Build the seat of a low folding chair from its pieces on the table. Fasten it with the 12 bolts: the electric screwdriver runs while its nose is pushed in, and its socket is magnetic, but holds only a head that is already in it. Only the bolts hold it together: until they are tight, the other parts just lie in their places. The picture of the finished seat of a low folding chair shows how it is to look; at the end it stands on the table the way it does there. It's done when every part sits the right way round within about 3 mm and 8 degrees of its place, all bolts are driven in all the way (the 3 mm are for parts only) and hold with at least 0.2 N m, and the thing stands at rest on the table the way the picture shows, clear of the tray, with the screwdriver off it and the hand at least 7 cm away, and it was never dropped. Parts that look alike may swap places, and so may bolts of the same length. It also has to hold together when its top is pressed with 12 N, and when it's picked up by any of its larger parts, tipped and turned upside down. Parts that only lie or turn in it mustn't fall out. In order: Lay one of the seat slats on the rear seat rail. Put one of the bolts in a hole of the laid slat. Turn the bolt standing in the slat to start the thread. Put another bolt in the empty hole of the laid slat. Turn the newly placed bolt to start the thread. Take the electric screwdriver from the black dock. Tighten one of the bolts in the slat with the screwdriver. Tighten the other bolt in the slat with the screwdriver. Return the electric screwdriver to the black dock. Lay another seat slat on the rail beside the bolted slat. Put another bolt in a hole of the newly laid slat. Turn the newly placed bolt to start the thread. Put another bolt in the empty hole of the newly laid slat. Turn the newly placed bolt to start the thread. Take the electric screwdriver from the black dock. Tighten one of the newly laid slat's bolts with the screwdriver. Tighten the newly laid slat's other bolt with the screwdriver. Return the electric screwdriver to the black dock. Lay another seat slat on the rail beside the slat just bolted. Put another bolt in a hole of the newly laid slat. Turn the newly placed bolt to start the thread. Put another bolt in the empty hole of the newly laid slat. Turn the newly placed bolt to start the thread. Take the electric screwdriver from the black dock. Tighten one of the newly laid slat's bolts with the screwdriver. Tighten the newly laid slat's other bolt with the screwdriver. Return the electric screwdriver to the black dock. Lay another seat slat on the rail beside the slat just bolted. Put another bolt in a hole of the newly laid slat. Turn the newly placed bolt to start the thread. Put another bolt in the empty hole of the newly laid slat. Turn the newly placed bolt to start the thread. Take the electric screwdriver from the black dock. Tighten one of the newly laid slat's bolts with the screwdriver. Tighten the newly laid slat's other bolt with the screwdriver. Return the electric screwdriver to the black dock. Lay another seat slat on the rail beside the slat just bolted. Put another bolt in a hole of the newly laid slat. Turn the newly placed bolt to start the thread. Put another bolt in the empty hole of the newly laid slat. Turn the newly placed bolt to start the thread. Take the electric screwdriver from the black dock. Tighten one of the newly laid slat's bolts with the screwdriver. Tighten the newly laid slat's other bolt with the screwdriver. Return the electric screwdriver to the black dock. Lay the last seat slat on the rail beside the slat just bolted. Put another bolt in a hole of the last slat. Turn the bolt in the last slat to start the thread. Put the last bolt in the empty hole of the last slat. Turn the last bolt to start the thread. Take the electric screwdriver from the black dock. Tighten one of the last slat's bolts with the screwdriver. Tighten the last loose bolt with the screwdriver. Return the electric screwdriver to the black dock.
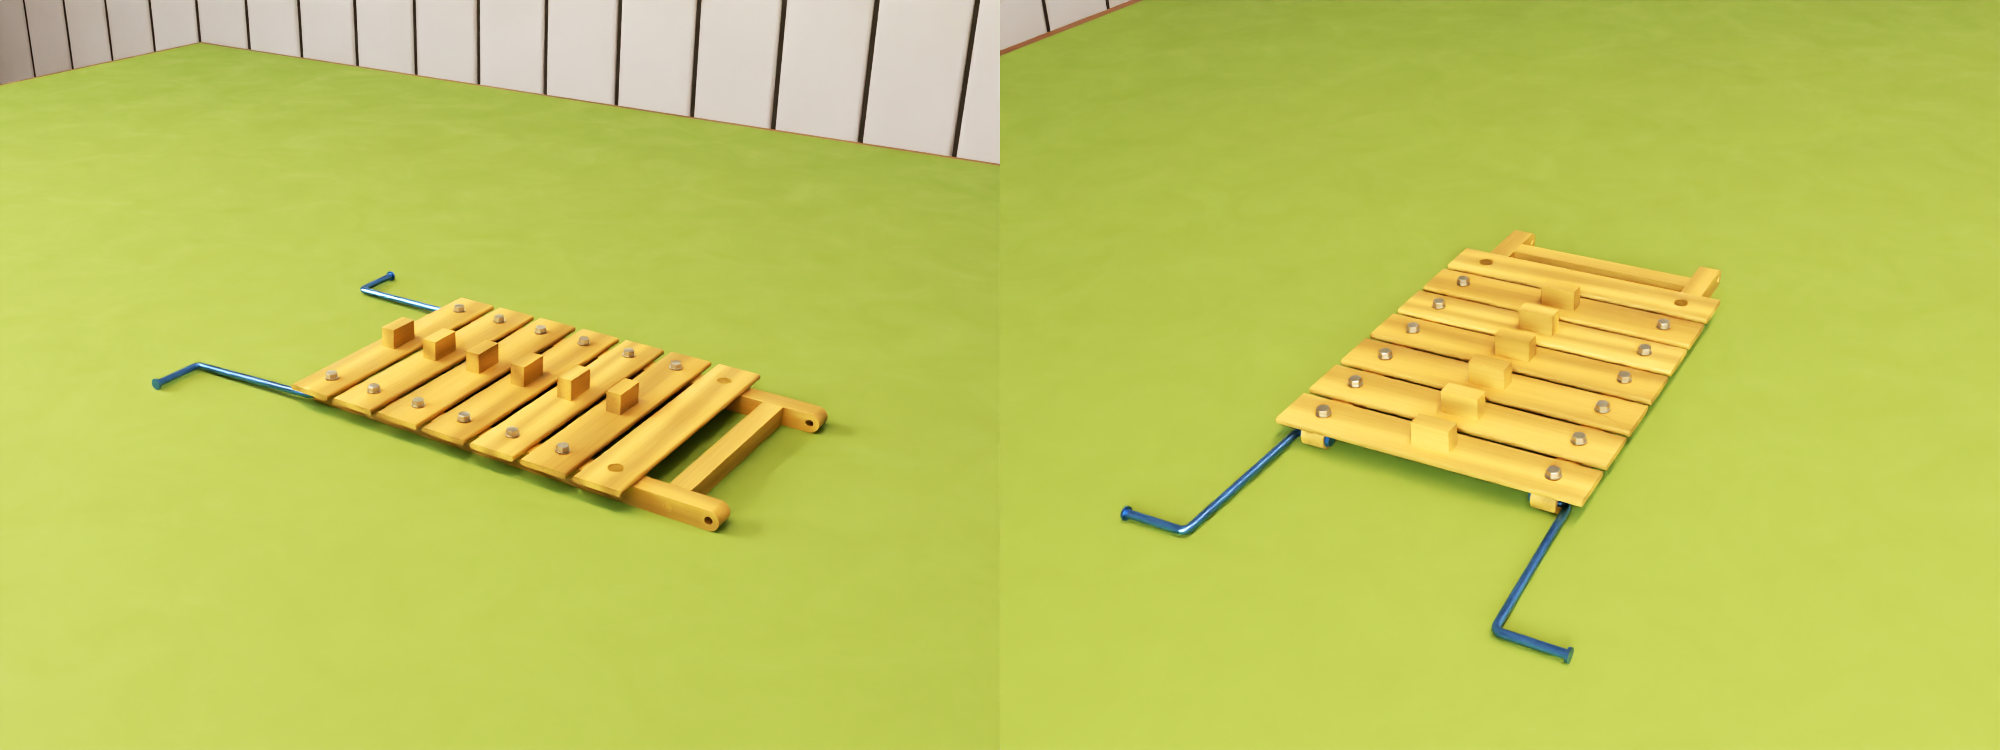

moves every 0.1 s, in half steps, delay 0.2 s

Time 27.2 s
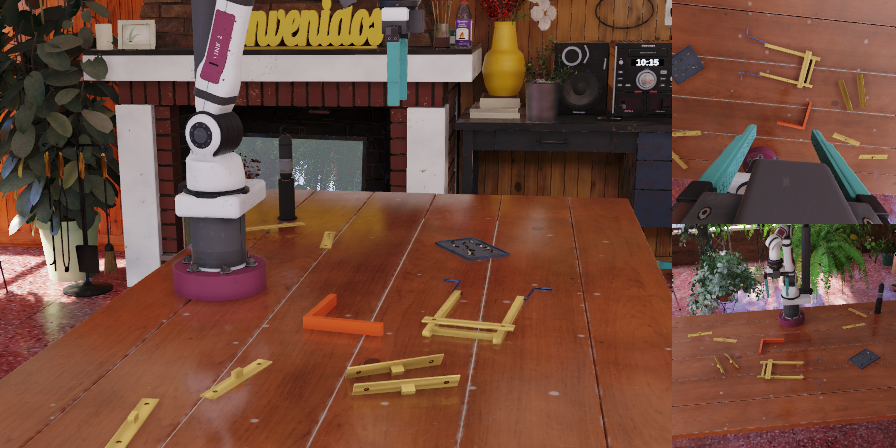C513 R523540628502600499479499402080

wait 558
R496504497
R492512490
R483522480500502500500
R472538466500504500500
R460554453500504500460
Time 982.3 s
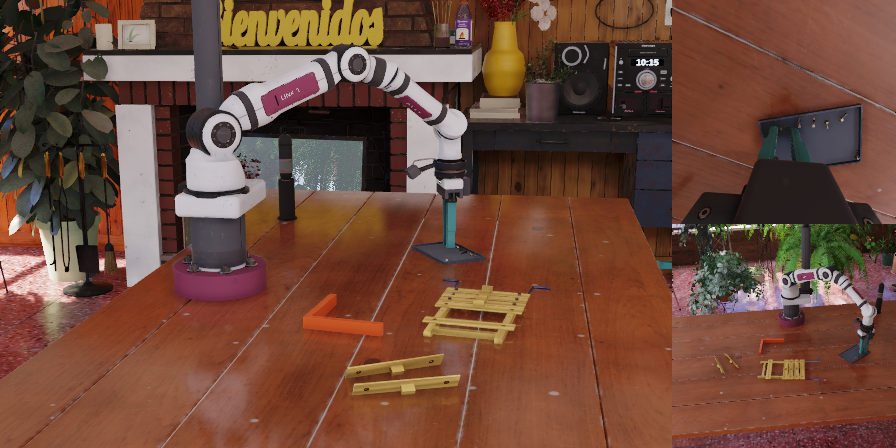C513 R558628733502600499511499401018

R500500500500500500496
hold
R500500500500500500497
hold
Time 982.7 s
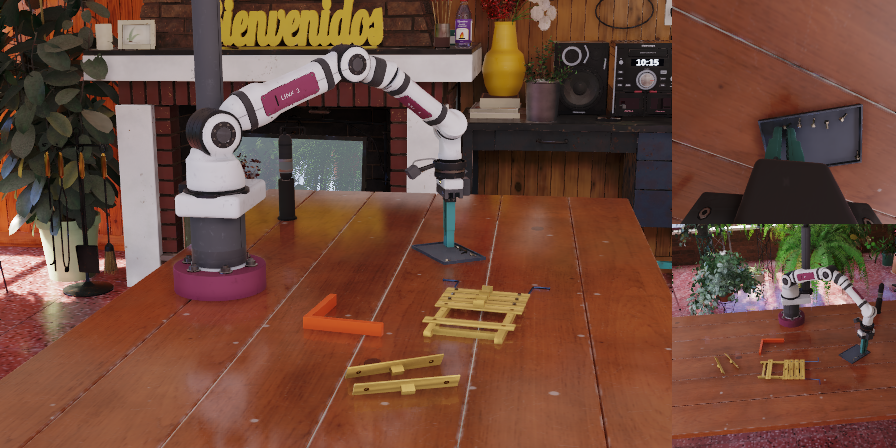C513 R558628733502600499511499401006

hold
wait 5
R500500500500500500518
hold
hold
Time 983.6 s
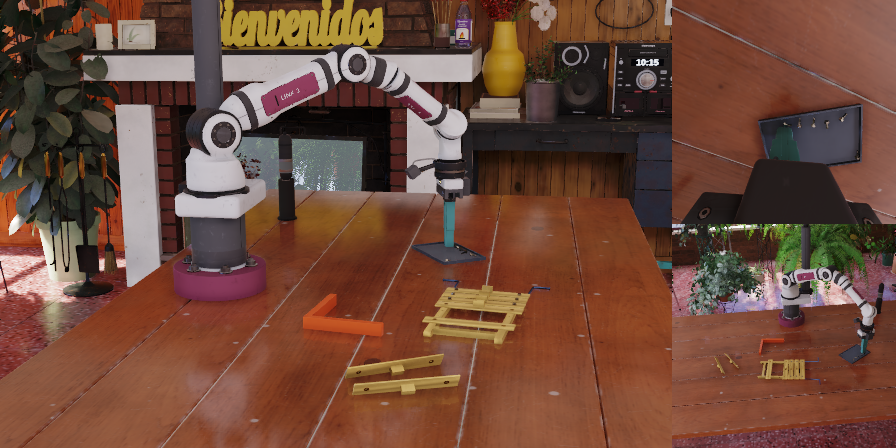C513 R558628733502600499511499401000

hold
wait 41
R500498500
hold
R500496500
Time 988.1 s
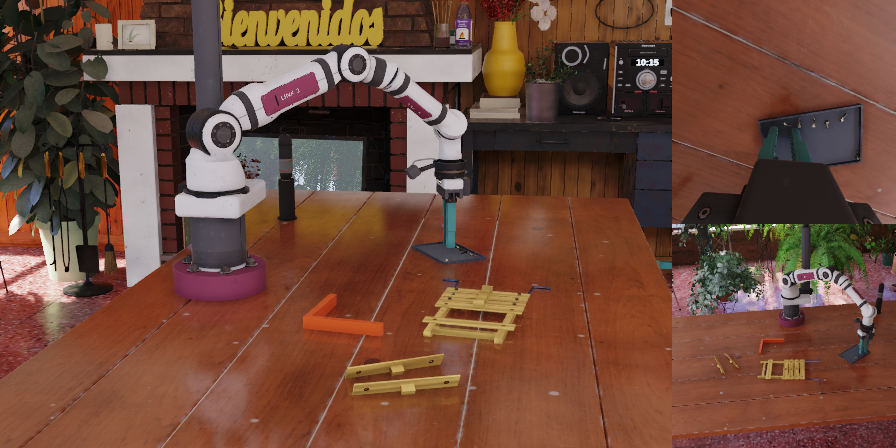C513 R558628733502600499511499401018

R500490500
R500486500
R504482493500498500500
R507476483500498502497
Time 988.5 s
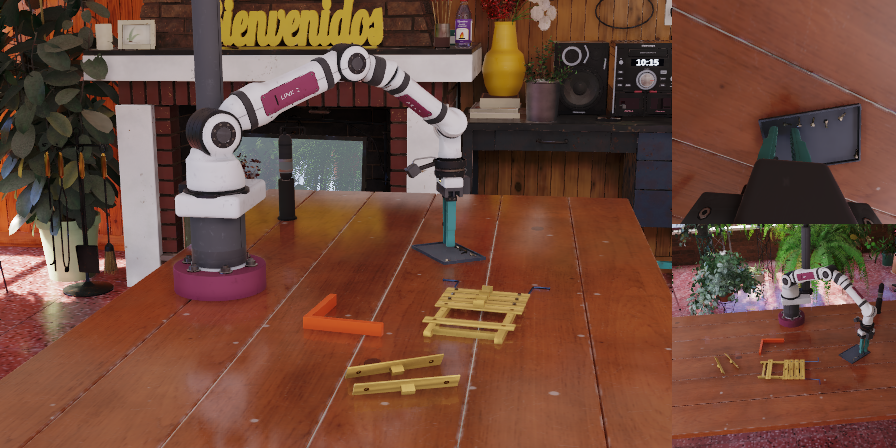C513 R558626733503600499511499401018

R515476464500498502507
R523482443500496500514
R528492432500494500500
R530500431500494500494
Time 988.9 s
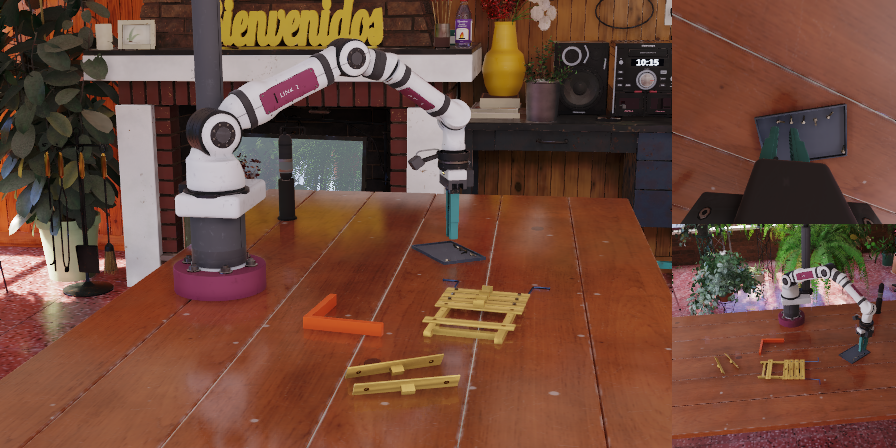C513 R560621728502600499513499401022

R525510446500496500500
R518518463
R510518482498498500494
R503514495
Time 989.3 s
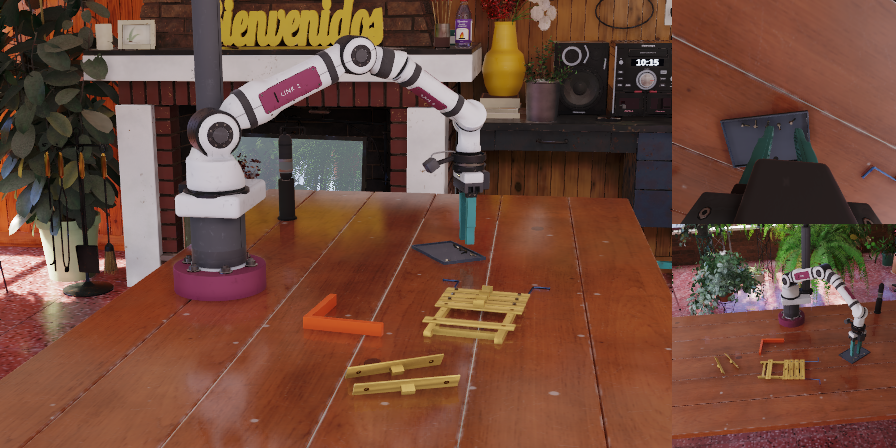C513 R566622716502600500516500401024

R500508500500500500497
R500504500500500500500
R500502500
hold
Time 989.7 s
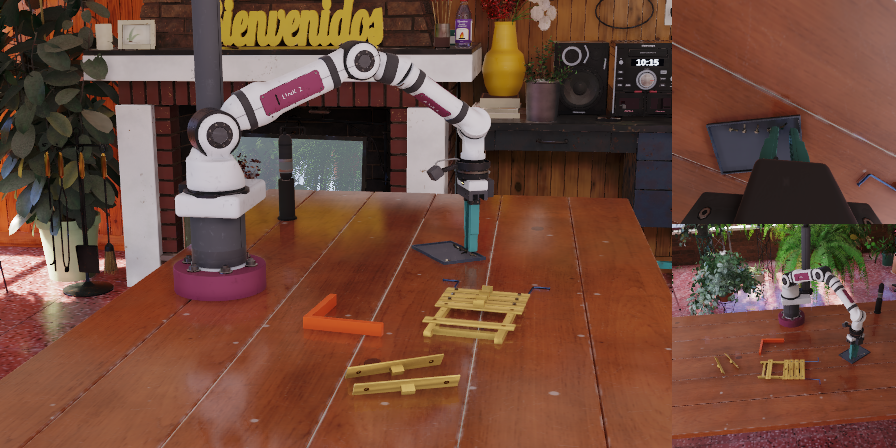C513 R567625713502600500517500401015

hold
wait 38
R502502500
R502504502500496500500
R502504500500494500500
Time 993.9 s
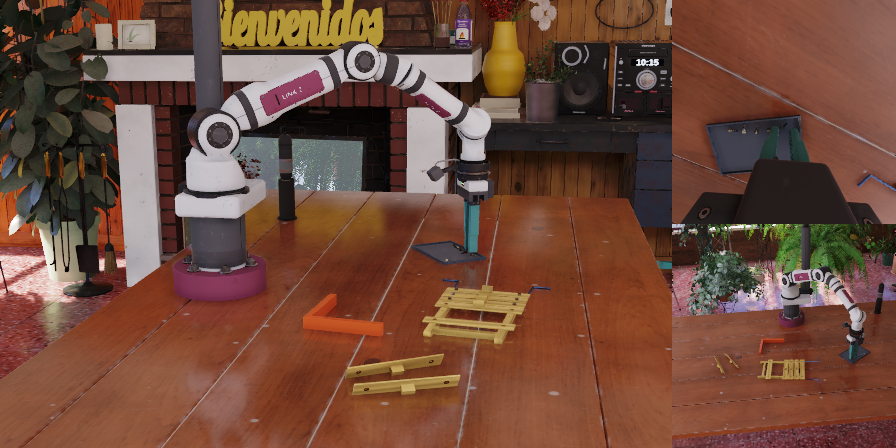C513 R567625714502600500517499402015

R502506500500494500500
R502508500
R500508500
R500506500
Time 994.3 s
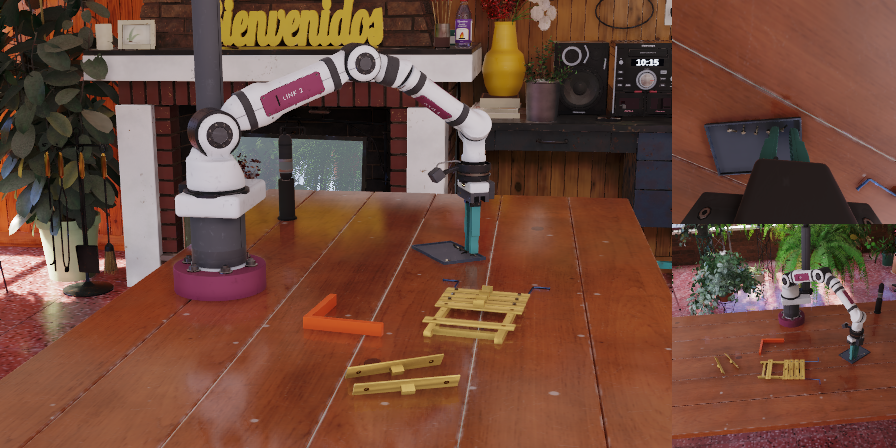C513 R567626714501600500521499402015

R500506500
hold
hold
R500500500500500500495
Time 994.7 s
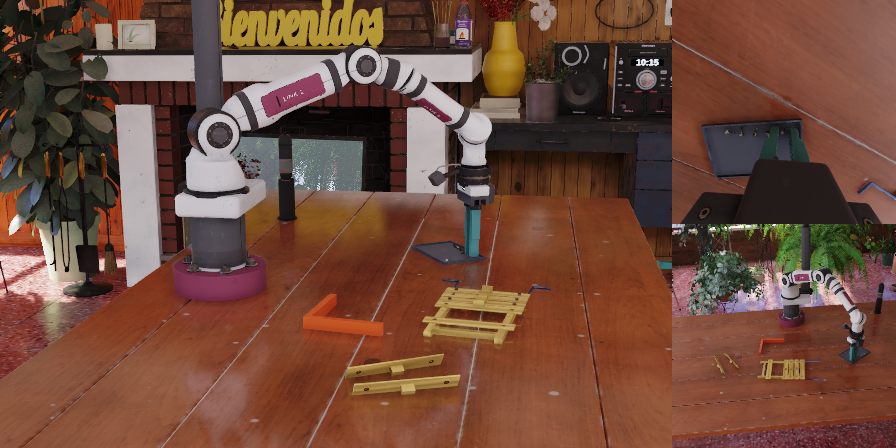C513 R567628714502600500521499402015

hold
R500500500500500500495
R500500500500500500497
hold
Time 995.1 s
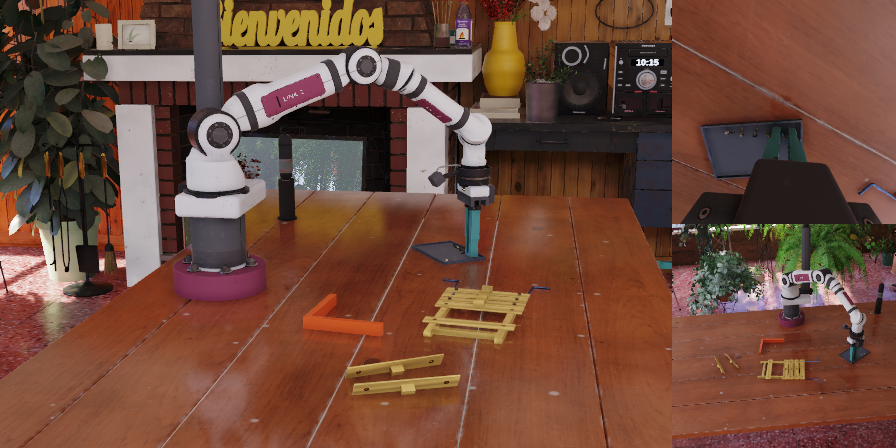C513 R567628714502600500521499402010

R500500500500500500497
hold
hold
R500500500500500500504
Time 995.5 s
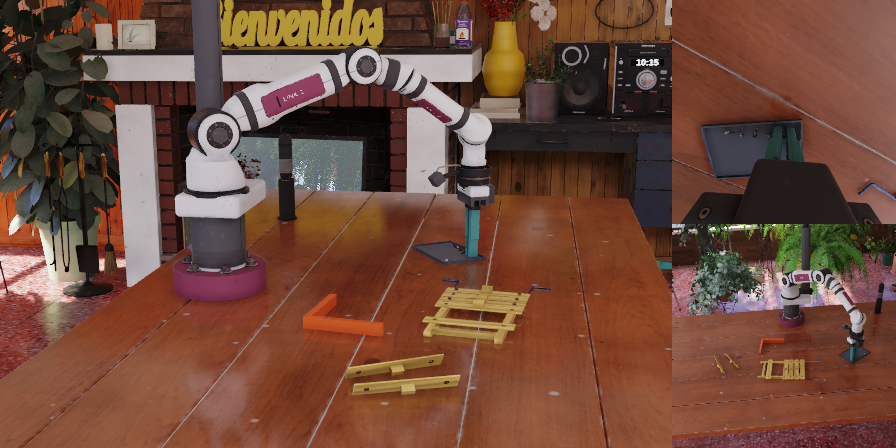C513 R567628714502600500521499402006

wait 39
R500498500
hold
R500496502
R500492502
R496490499
R485490495
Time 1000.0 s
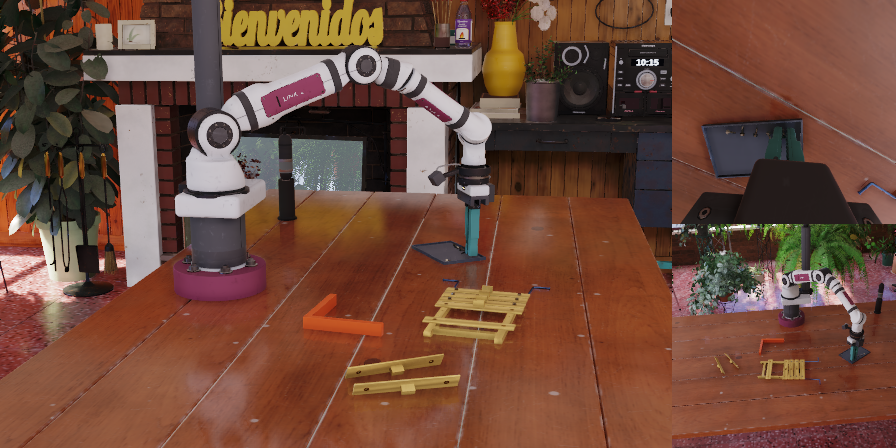C513 R567627714502600500521499402006

R473494493
R469498492
R473504495
R486508497
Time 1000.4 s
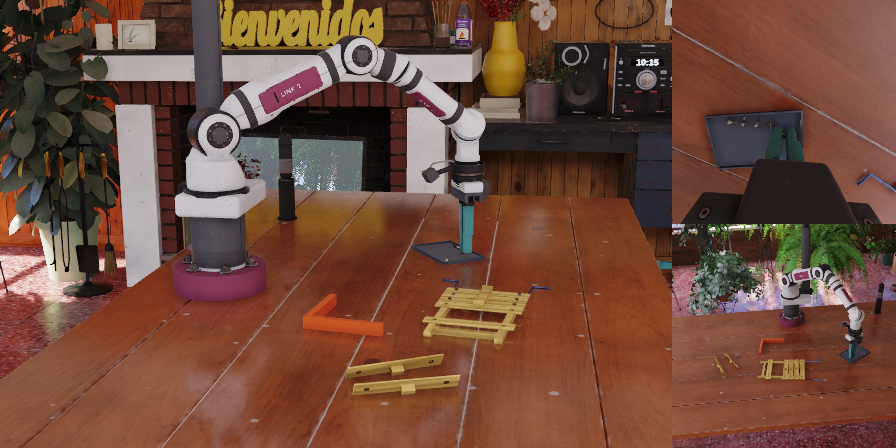C513 R563625713502600500521499402006

R498510498
R500508498
R500504498500500500514
R500502500500500500506
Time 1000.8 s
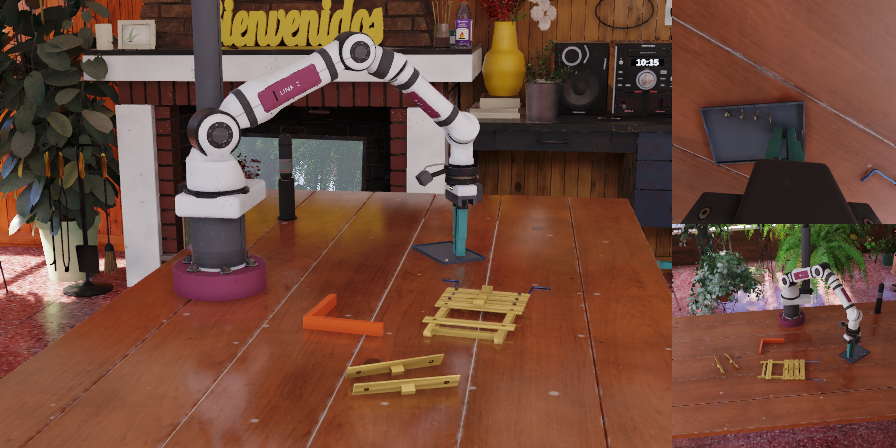C513 R561627712501600500521499402006

hold
R500500500
hold
hold
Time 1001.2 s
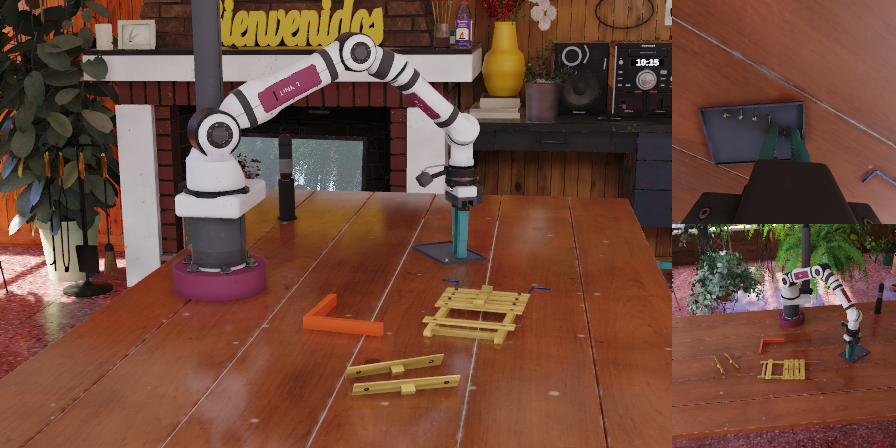C513 R561627712502600500521499402012

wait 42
R500498500
R500492500
R500488500
R500484500500496498500
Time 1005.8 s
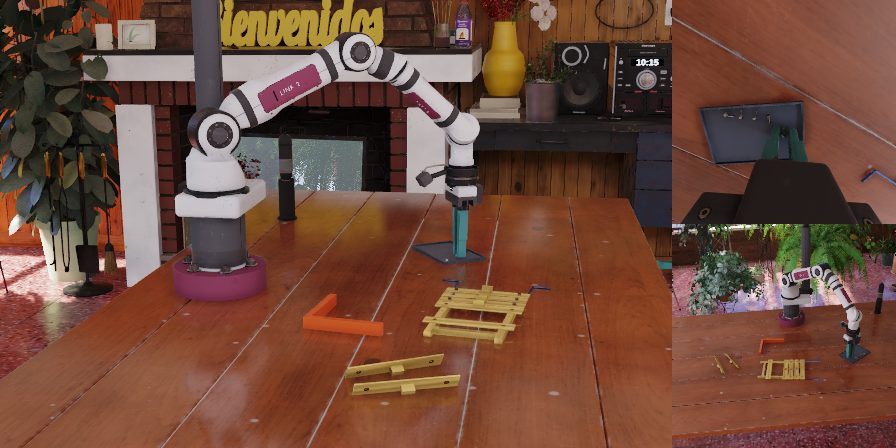C513 R561627712502600500521499402012

R496478501503490495500
R490480500504484491500
R489484496505478487500
R489494494503478484500
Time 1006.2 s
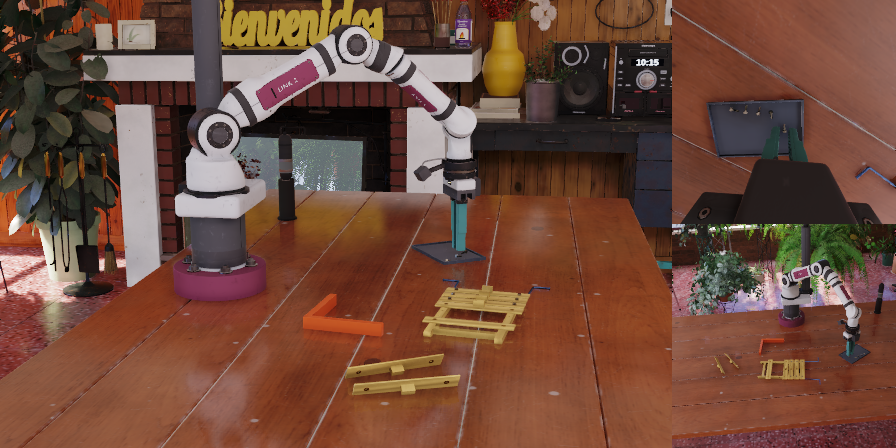C513 R560623712506600502527500404012

R493504495503482486500
R496510497502488492500
R498512500
R500512500
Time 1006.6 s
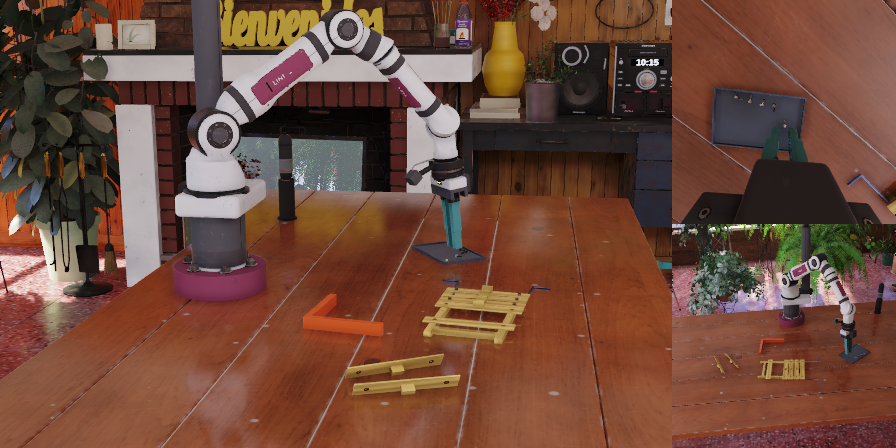C513 R558623711515599505540499408012

R502508500
R502504500
R500502500
hold
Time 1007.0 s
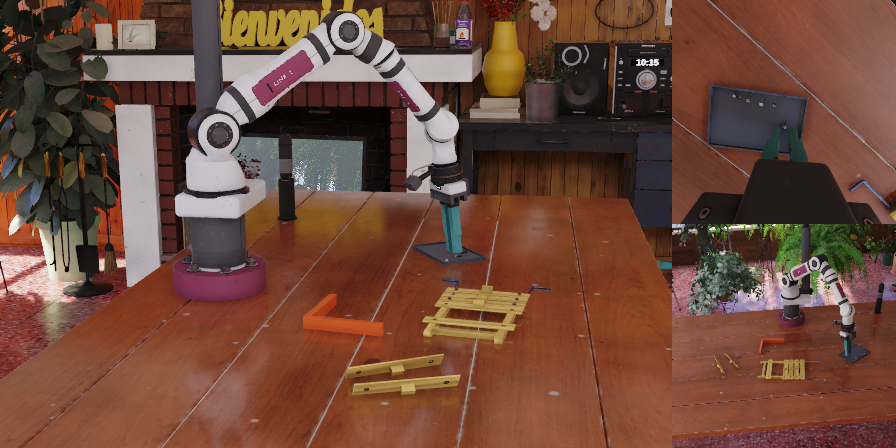C513 R559625711515599505540499409012

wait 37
R500502500
R498504500502502500500
R498506500
R500508500500502500500
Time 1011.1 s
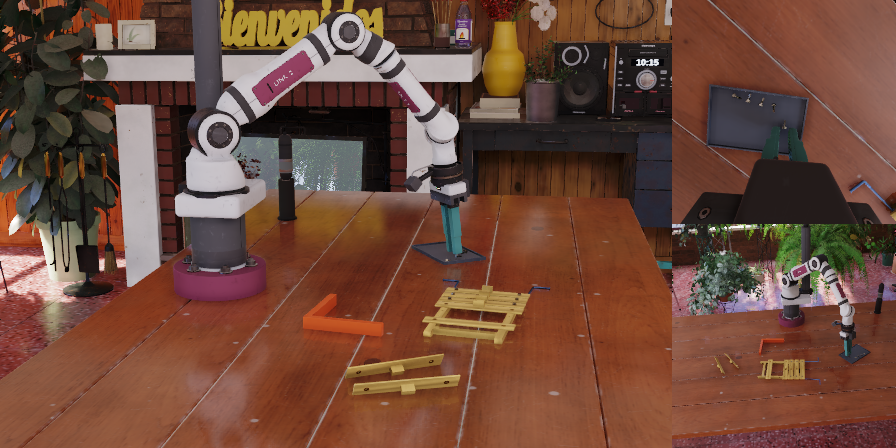C513 R559625711515599505540499408012

R500510500
R500508500500502500500
R500506500
R500504500
